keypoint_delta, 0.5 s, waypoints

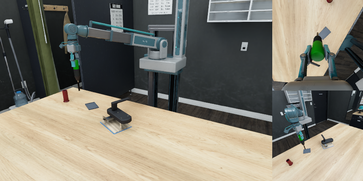R -418 274 1251, 0 100 0, 29 0 96, 37. Base. Camera 1378, -1 35 93, 100 2 0

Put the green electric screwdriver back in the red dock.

R338535647504500516495500484 B500500500
